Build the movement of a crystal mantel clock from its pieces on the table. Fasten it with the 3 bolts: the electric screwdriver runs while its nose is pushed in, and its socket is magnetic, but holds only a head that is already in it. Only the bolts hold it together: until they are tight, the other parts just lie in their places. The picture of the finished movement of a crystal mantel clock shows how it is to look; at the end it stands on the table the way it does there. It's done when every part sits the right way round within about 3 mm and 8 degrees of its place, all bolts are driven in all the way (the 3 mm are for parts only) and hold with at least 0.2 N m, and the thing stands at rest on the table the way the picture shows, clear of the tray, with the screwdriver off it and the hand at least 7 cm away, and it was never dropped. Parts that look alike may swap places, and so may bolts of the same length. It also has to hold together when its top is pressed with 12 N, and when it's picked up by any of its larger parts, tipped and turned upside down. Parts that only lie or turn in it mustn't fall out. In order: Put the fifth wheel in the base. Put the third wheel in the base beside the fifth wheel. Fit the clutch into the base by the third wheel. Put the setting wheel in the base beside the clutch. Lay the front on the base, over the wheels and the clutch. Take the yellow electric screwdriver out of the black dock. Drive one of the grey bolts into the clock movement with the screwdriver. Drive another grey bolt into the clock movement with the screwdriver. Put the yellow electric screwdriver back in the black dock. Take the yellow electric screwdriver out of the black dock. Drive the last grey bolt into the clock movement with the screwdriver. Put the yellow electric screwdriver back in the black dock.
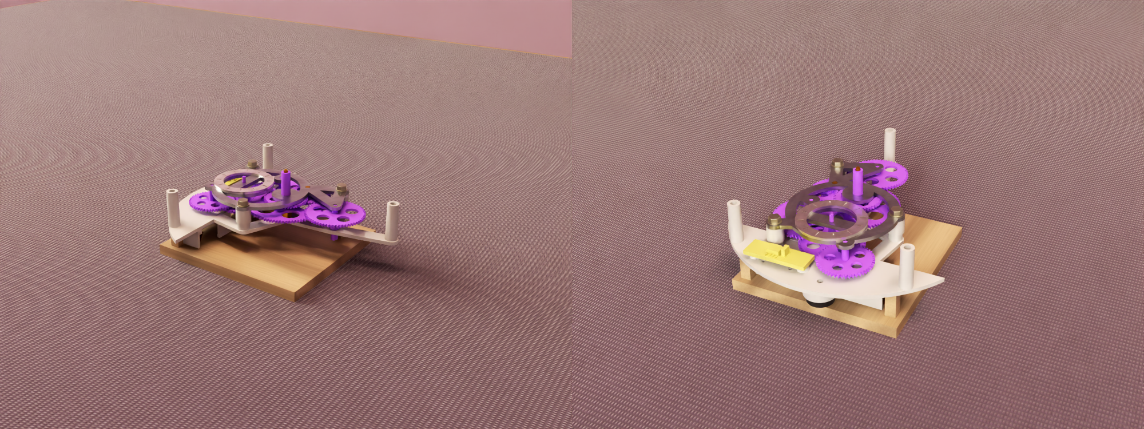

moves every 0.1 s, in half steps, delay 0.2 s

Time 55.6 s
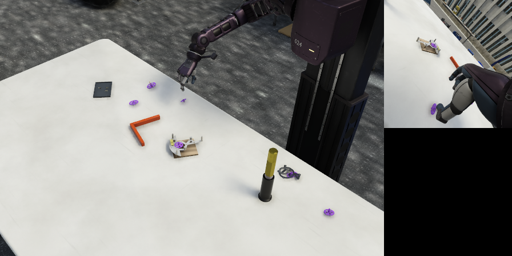C542 R499771614494600492442491419040t512503598i513575599m505537563r492533555l482533550e569709665

R505524496524504522500t501513499i501487499m500500497r500500498l500500498
R508526495528504527500t501521497i502479496r500500497l501500498
R508528495528506527500t501518497i502483496m500500497l501500498
R508528495528506527500t502519494i503483493m500500497r500500498l501501498
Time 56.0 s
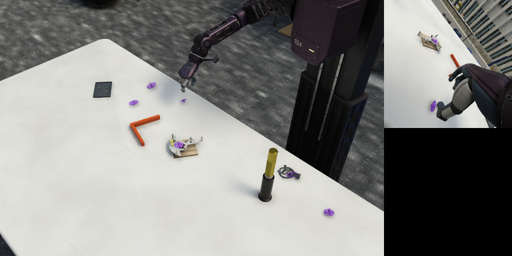C542 R499774614487599501442493419032t513509598i513569599m505537561r492533554l482533549e571711664

R507530497530506528500t499486497i498514496m500500503r500500502l500500502
R506530499530506528500r500500502
R504530498529504525500t500487498i498512499
R505526496526504523500t499494498i499506499r500500502
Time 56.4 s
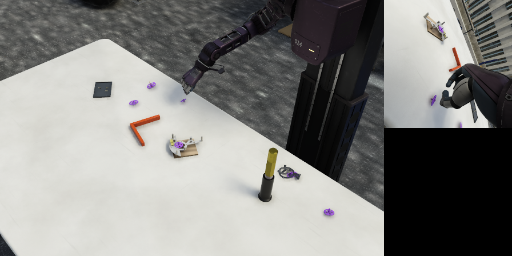C542 R500779614470593521439498421004t514527593i516552593m505537559r492533552l482533547e581722657

R503518495518504516500t500498498
R502510497
Ri500501500
R500500500502500501500
